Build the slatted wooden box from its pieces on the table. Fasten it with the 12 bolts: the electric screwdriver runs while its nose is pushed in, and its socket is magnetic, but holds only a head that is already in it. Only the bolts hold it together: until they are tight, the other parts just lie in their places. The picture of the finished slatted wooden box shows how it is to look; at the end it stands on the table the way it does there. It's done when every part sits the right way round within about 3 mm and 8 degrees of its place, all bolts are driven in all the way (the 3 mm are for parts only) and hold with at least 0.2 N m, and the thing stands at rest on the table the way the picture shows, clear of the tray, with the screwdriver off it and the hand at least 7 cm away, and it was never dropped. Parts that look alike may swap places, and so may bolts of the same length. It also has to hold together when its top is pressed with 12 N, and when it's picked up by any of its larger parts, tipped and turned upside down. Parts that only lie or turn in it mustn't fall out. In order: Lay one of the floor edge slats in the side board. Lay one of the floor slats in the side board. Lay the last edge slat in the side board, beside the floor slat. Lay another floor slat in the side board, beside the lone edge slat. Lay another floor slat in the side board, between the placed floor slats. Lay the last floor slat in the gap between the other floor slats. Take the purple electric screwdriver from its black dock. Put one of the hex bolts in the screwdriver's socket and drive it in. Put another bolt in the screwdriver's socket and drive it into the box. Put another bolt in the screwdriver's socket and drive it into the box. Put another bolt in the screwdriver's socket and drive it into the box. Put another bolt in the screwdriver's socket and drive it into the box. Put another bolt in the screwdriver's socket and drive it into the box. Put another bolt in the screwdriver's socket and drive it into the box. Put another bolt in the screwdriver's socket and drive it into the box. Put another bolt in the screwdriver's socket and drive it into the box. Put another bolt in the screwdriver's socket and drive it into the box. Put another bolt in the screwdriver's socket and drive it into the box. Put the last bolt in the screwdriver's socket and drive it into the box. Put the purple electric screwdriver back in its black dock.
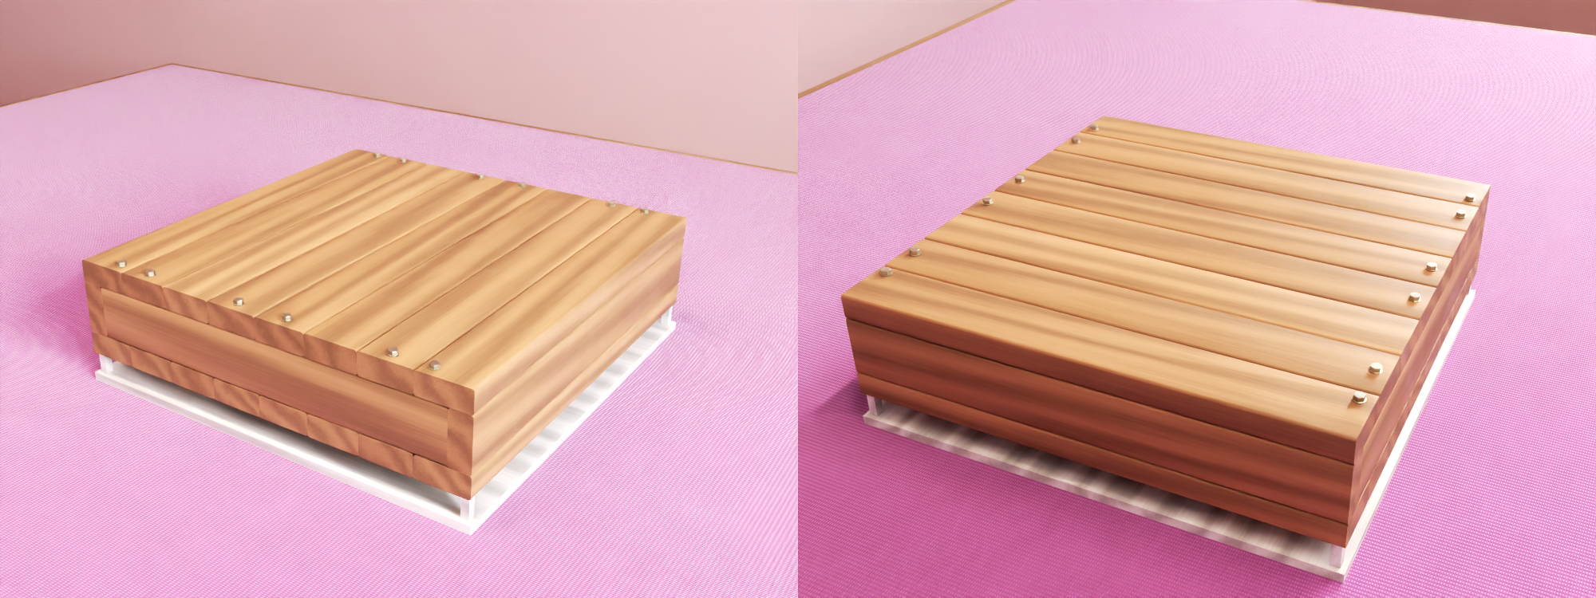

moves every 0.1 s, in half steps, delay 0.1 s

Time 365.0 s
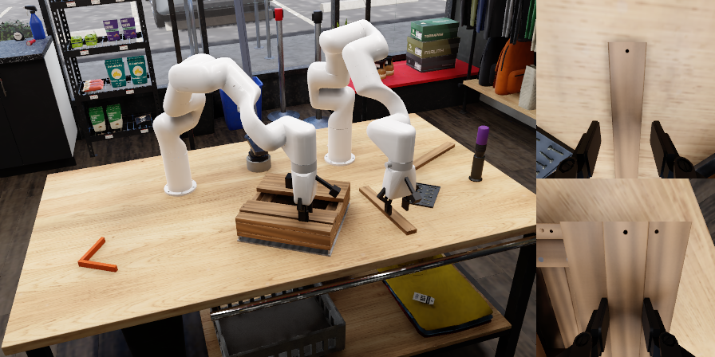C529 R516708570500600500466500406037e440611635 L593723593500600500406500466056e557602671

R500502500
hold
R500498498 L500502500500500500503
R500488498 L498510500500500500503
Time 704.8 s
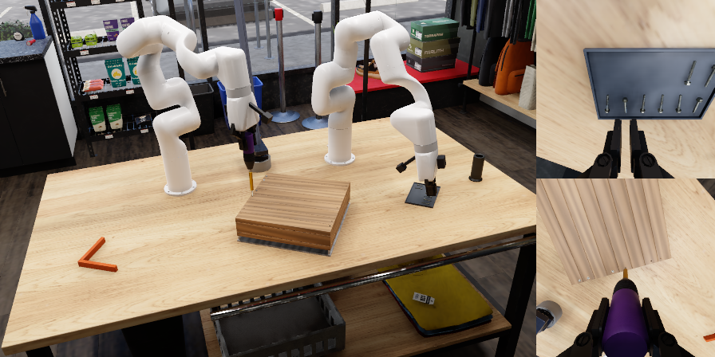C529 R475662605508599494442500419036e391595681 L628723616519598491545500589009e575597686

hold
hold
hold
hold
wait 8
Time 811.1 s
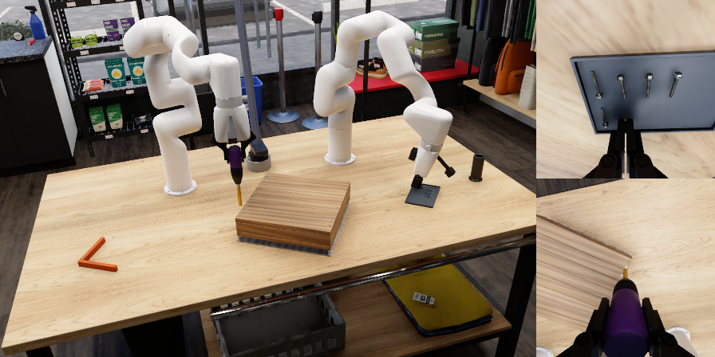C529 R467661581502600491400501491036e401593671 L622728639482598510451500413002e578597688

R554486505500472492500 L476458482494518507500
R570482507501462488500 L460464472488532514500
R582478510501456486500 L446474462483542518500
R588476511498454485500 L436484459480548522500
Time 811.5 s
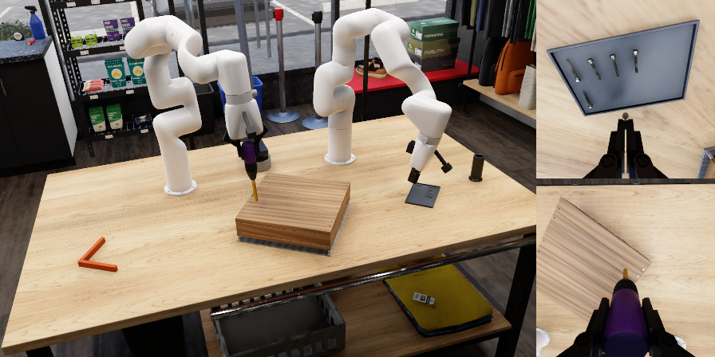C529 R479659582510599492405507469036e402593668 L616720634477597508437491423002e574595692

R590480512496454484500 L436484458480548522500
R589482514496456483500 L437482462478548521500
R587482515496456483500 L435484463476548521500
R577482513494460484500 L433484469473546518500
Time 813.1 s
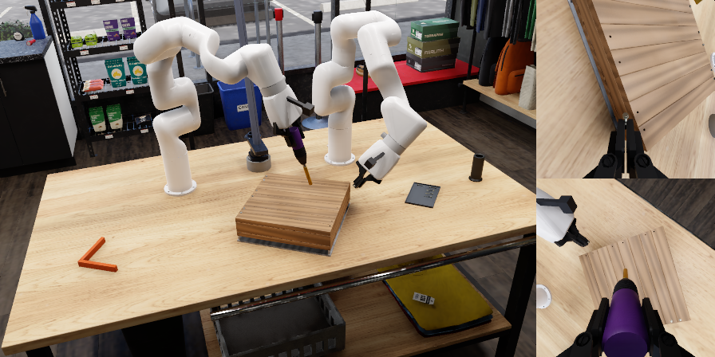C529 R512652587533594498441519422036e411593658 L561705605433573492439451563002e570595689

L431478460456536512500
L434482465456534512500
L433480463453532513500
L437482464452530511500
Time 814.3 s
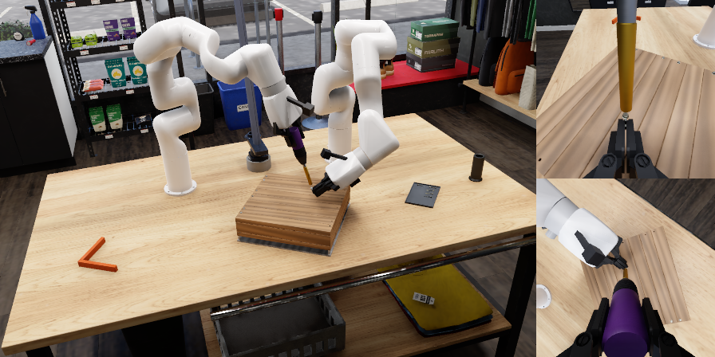C529 R512652587533594498441519422036e411593658 L527700589417554486483500599002e570599678

hold
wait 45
L500494502
L500488502
L500488502
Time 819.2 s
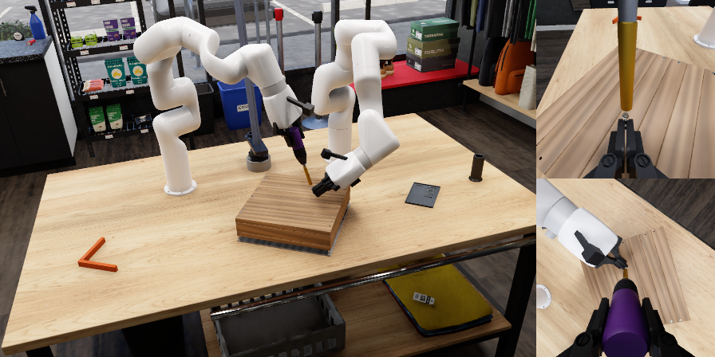C529 R511652587533594498441519422036e411593658 L528699589417554486483499599002e570598679

L498490501
L498492501
L496492499
hold
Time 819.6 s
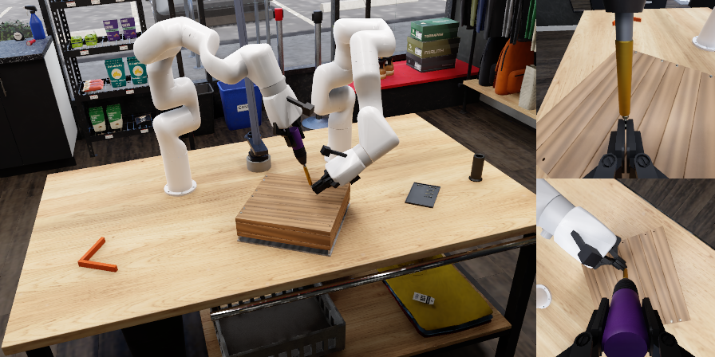C529 R512652587533594498441519422036e411593658 L527697589417554486483500599002e569598680

hold
hold
L499498498
hold
L500496500
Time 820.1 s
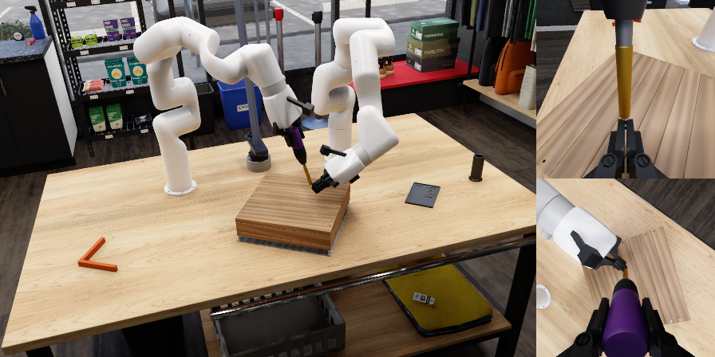C529 R511652587533594498441519422036e411593658 L527697589417554486483499599002e569598680

hold
L500496500
hold
hold
R500498500
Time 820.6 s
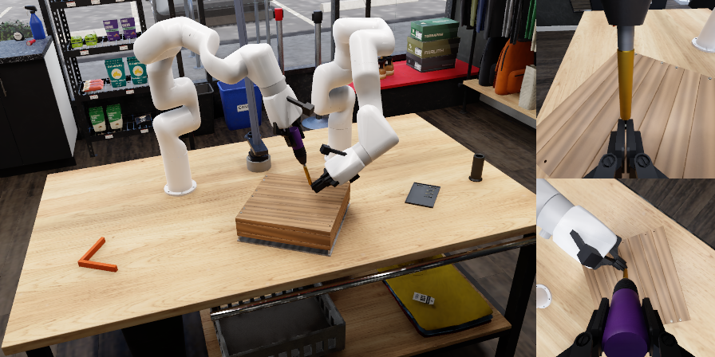C529 R511652587533594498441519422036e411593658 L527696589417554486483499599002e569597681

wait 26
L500500500500500500514
L500500500500500500505
hold
hold
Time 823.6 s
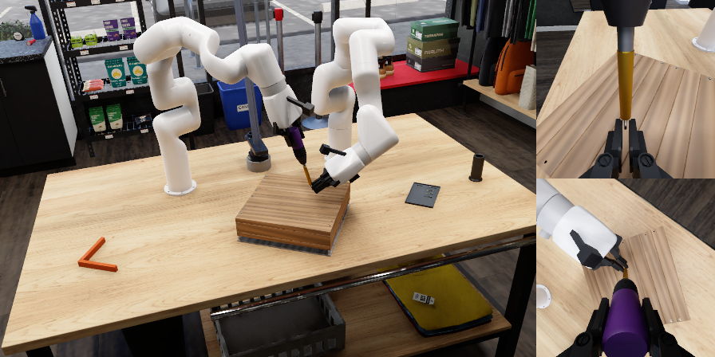C529 R512652587533594498441519422036e411593658 L527696589417554486483500599012e569597681

L506500501
L517496504
L533492508
L545488509
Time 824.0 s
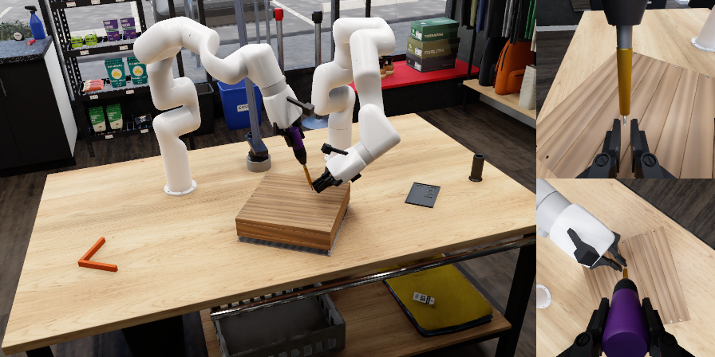C529 R512652587533594498441519422036e411593658 L529695590417554486483500599011e569597681

L554490513504498499500
L564494516515490498500
R503498497 L567502519528482495500
R509500488500502502500 L567510521539476491500
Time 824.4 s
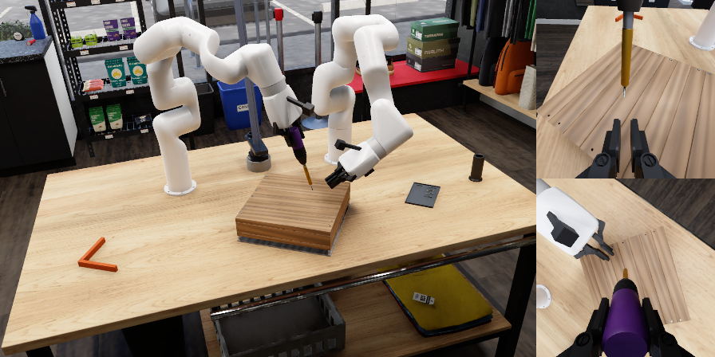C529 R512652587533594498441519422036e411593658 L541694592418556486478493597011e570596684

R519502474499502506500 L568516523544472488500
R528506460498500510500 L564516526544472488500
R538506446497500512500 L566514526544468488500
R547508433496500516500 L566516525544468488500
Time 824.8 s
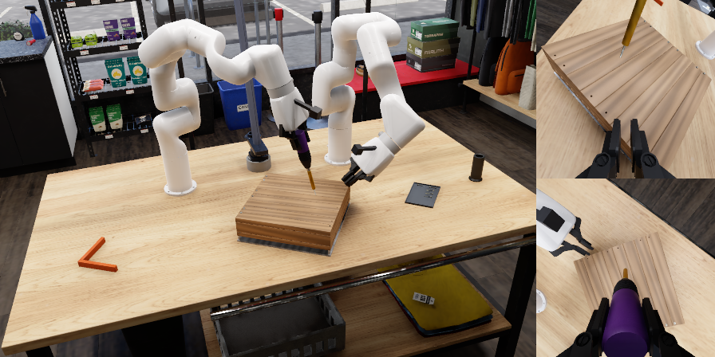C529 R516653580528596497439515422036e415595652 L555697597426566488458467584011e570596687

R552508430496500516500 L564518524542468488503
R557508426494500517500 L568520523541466485500
R550508430494502515500 L565516522539464485500
R544508439495502511500 L565514520538464487500
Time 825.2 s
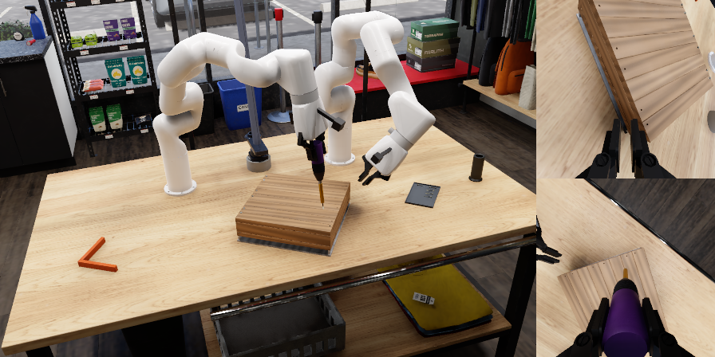C529 R527656565515599494438505422036e431605636 L569700603435575492436450558013e571595688

R532510454496500507500 L566514518536462486495
R516514475497500503500 L565516522537460484500
R506512491 L564516526535460484500
R503504497 L565518528533460483500
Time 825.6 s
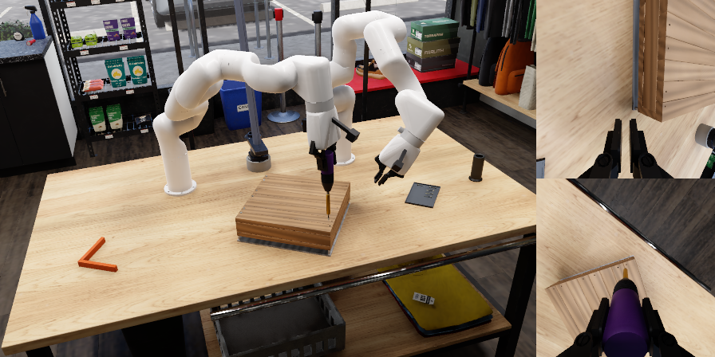C529 R532659558510599493437500422036e444619627 L582703607445583496419447524009e572596688

R500502498500500500500 L564518526531458483500
L560516523531458481500
L564516524530456481500
L565516522527456482500
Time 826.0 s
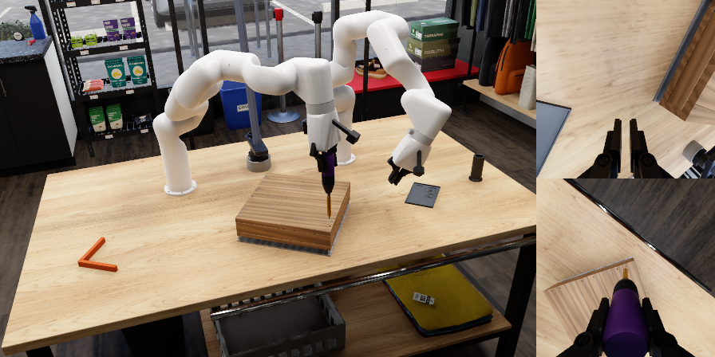C529 R532660557510599492437500422036e444619626 L595707612456590501411456486009e573596688

L570518524528454480500
L567516521526456480500
L565514520522456479500
L564514526522454479500
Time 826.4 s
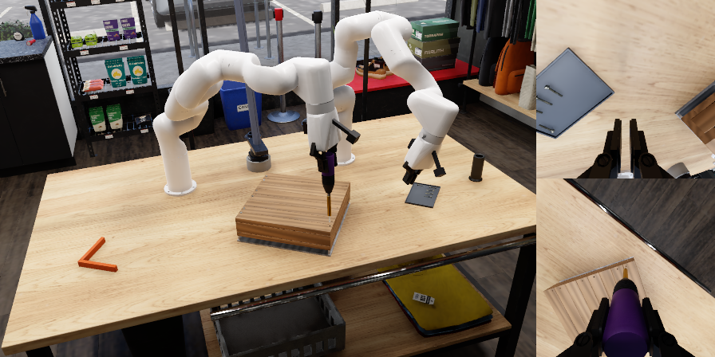C529 R532660557510599492437500422036e444619626 L610710617468594505417474451009e575596687

L563514528520454478500
L562516526517454480500
L556524522515460481500
L537536515512472486500
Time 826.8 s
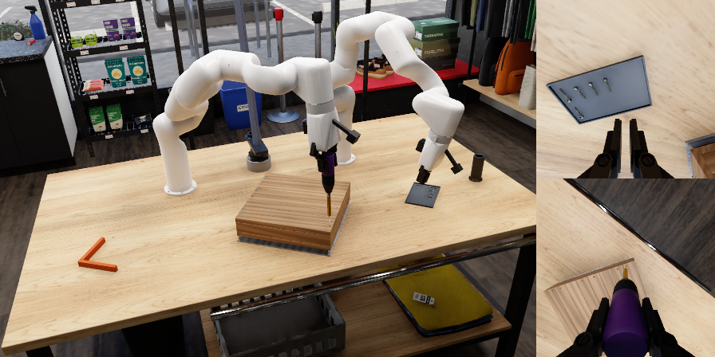C529 R532660557510599492437500422036e444619626 L623714622479597510436494424009e577597686

L518544509508484492500
L507538504
L503526503
L502512500
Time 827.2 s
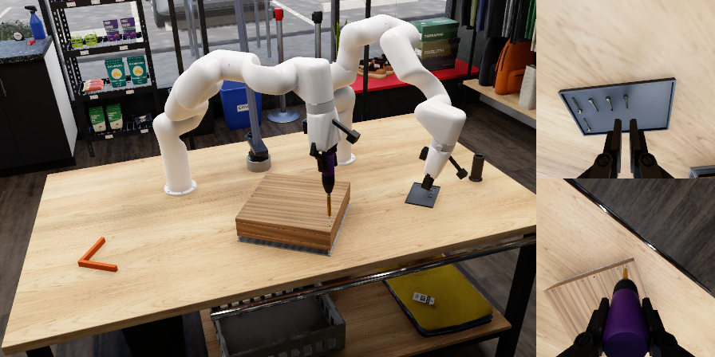C529 R532660557510599492437500422036e444619626 L627722624483598513444501417009e580599682

hold
hold
hold
hold
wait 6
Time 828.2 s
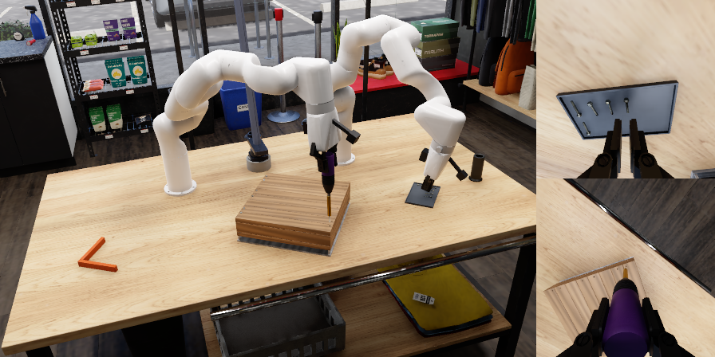C529 R532660557510599492437500422036e444619626 L627722624483598512444501417009e580600681

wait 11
R502502499
R503506497
R501508496
R500504498
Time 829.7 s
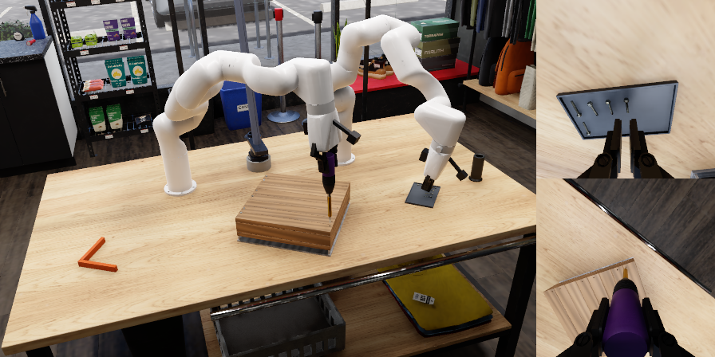C529 R532660557510599492437500422036e444620626 L627722624483598512444501417009e580600681

hold
R500500500
R500500500
hold
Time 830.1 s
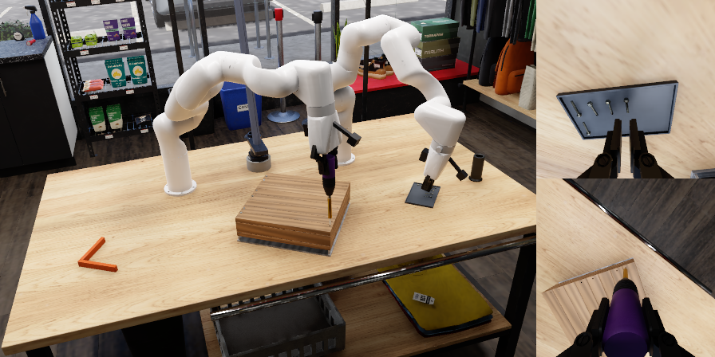C529 R533662557510599492437500422036e444620626 L627722624483598512444501417009e580600681

R498498500
hold
hold
hold
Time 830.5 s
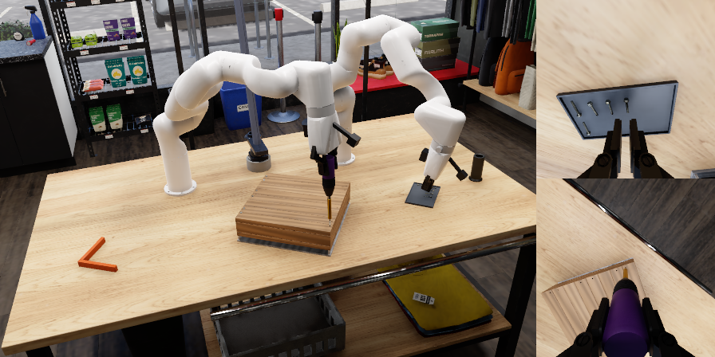C529 R532662557510599492437500422036e444619626 L627722624483598512444501417009e580600681

hold
hold
hold
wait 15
R500502500
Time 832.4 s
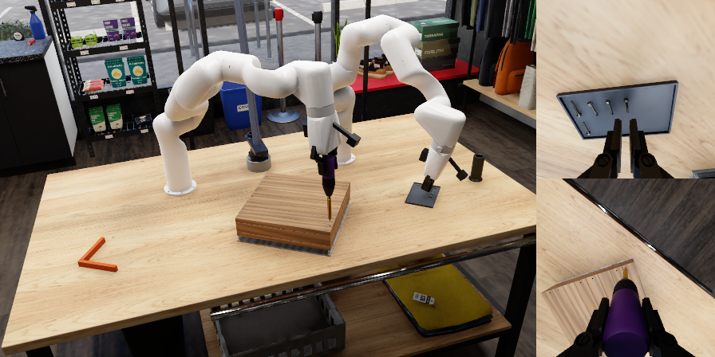C529 R532662557510599492437500422036e444619626 L627722624483598512444501417009e580600681

R500508500
R500512502
R500510502
R500508500
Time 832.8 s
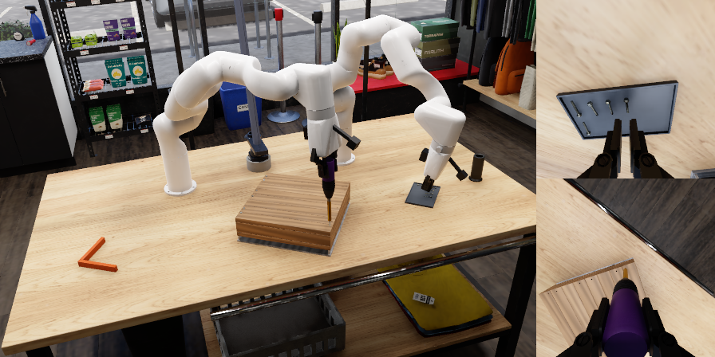C529 R532664557510599492437500422036e444619626 L627722624483598512444500417009e580600681

R500510500
R500512500
R500510500
R498508501
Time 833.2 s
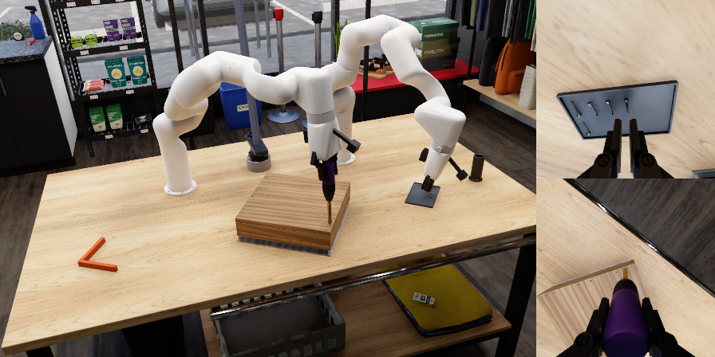C529 R532667557510599492437500422036e443618627 L627722624483598512444500417009e580600681

R498510501
R498514501
R497516503
R497514503
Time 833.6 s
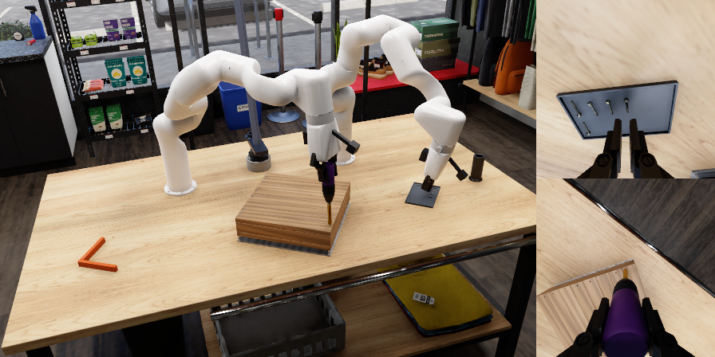C529 R532668557511599492437500422036e442617627 L627722624483598512444500417009e580600681

hold
R498516501
hold
hold
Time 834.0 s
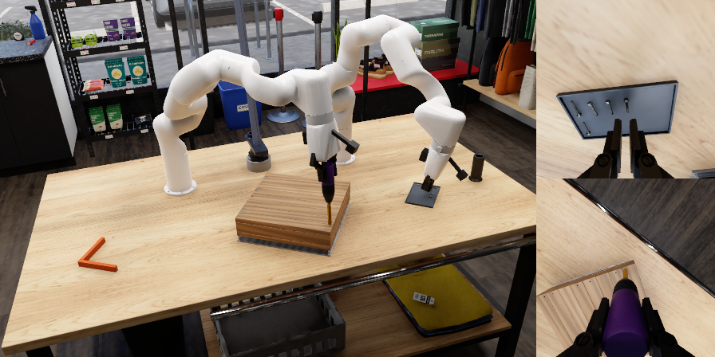C529 R532668557511599491437500422036e442616628 L627722624483598512444500417009e580600681

hold
hold
hold
R500516502
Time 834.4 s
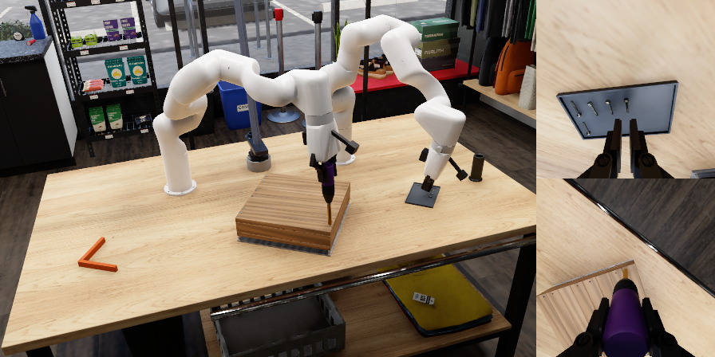C529 R532668557511599491437500422036e441616628 L627722624483598512444500417009e580600681

hold
hold
hold
R498518501
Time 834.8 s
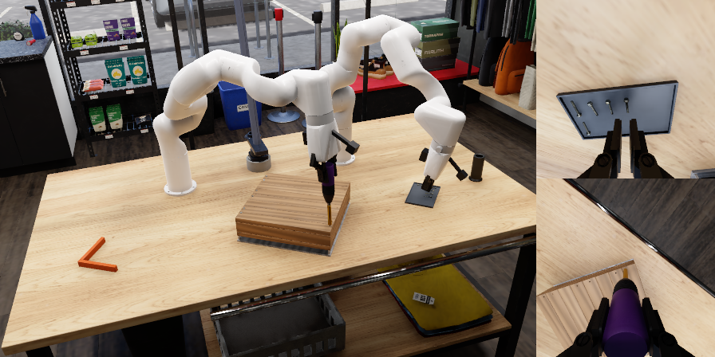C529 R532668557511599491437500422036e442616628 L627722624483598512444500417009e580600681

hold
hold
R500518502
hold
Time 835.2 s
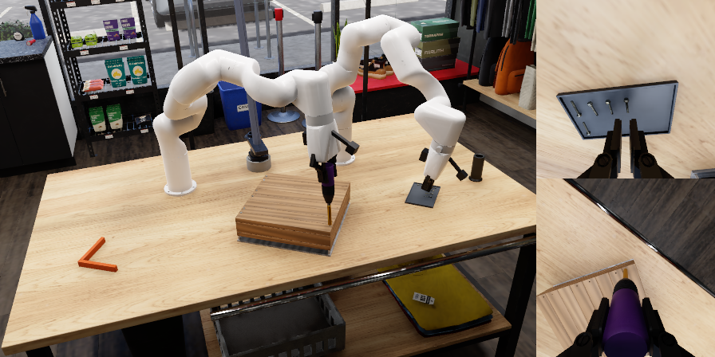C529 R532668557511599491437500422036e441616628 L627722624483598512444500417009e580600681

hold
hold
R498518501
hold
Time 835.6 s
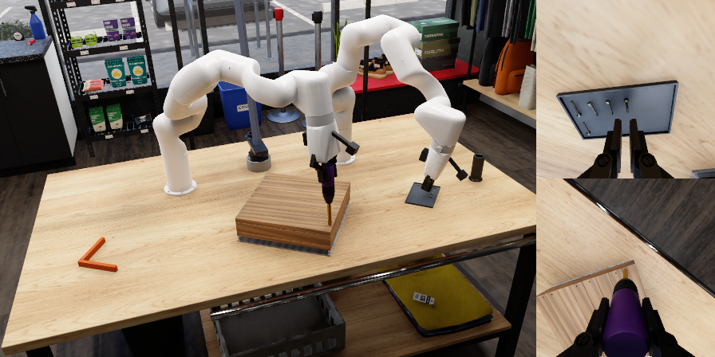C529 R532669557511599491437500422036e442616628 L627722624483598512444500417009e580600681

hold
R500518502
hold
hold
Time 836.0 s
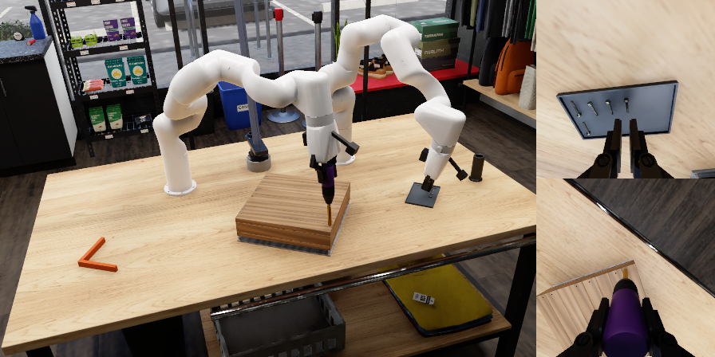C529 R532669557511599491437500422036e441616628 L627722624483598512444500417009e580600681

R498518501
hold
hold
hold
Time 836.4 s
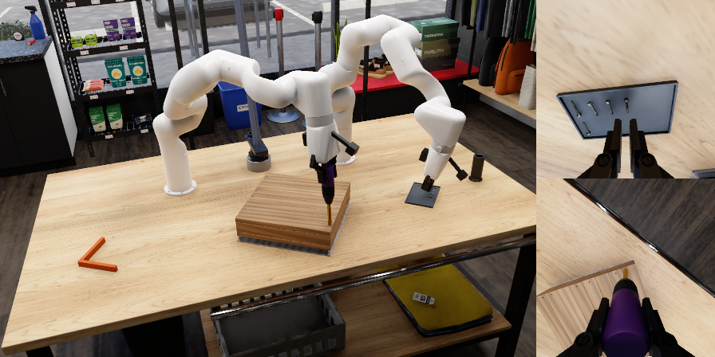C529 R532669557511599492437500422036e441616628 L627722624483598512444500417009e580600681

R500518502
hold
hold
R498518501
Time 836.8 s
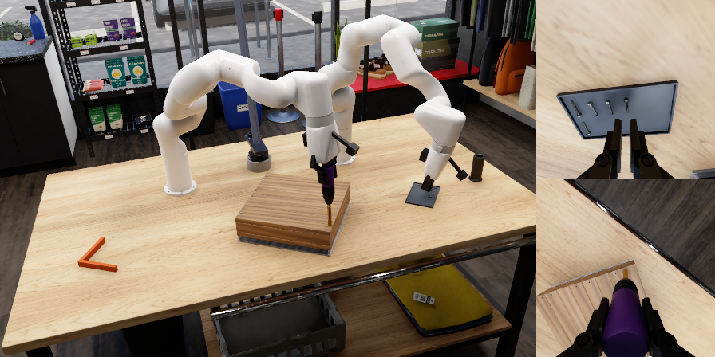C529 R532669557511599491437500422036e441616628 L627722624483598512444500417009e580600681

hold
hold
hold
R500520502
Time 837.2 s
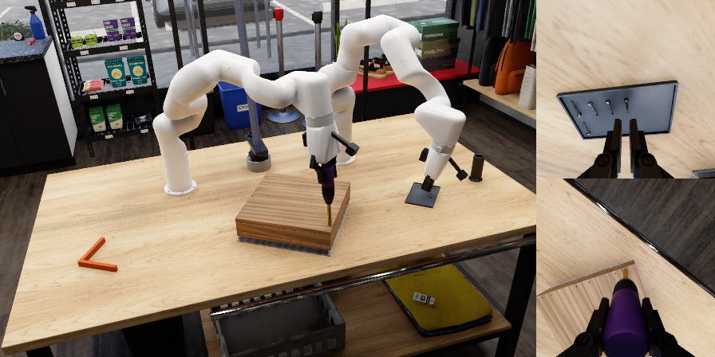C529 R532669557511599491437500422036e441616628 L627722624483598512444500417009e580600681

hold
hold
L498504500500496500500
L498508500500494500500
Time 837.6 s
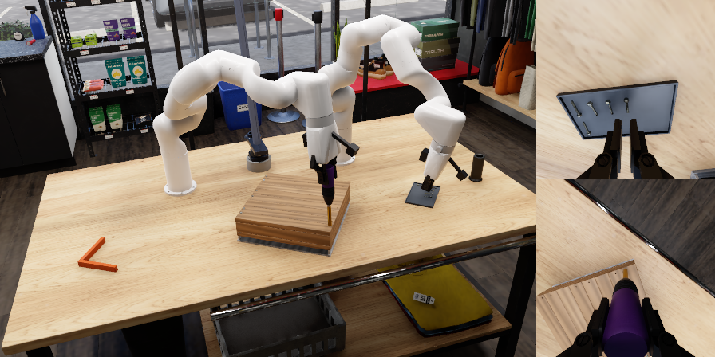C529 R532670557511599491437500422036e441616628 L627722624483598512444500417009e580600681

L496512499500494500500
R498518501 L499510498500492500500
L499508498500492500500
R498520500 L500508500500494500500
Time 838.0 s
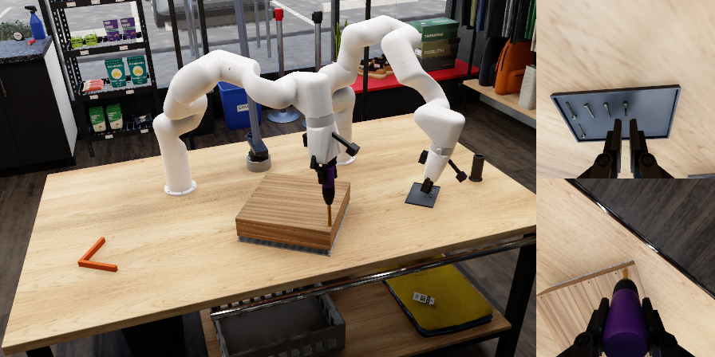C529 R532670557511599491438500421036e441616628 L626725624482598511448501414009e581600680

L498508500500494500500
L498510501500494500500
L500510500
R498518501 L500512500
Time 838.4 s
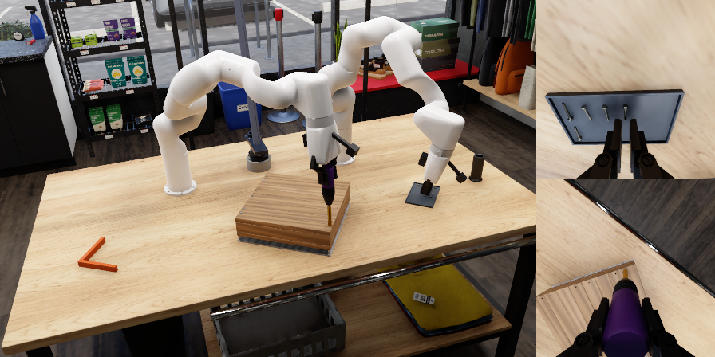C529 R532670557511599492437500422036e441616628 L626726624482598511452501412009e581601679

L500514500
R498520501 L500512500
L502510500
L502506499
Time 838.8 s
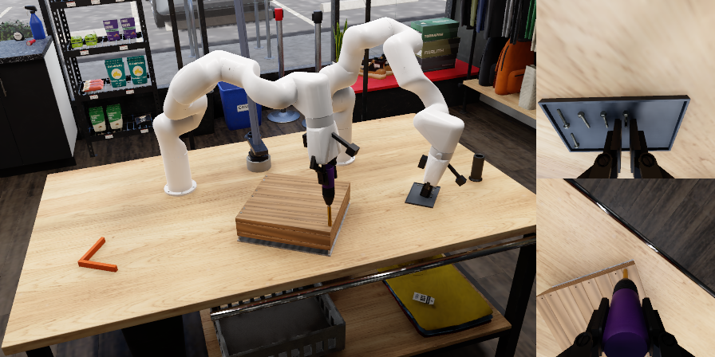C529 R532670557511599491437500422036e441616628 L626729624482598511452501412009e582601678

L500506498
L500500500
hold
hold
hold
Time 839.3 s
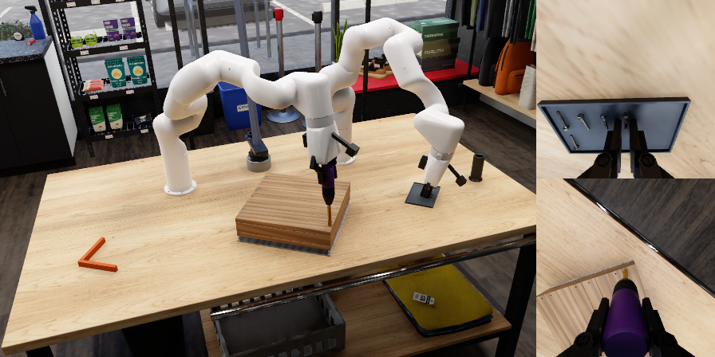C529 R532670557511599491437500422036e441616628 L626729624482598511452500412009e583602678

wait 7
R498518501 L500500500500500500491
R497508503
R495496503
R498482501
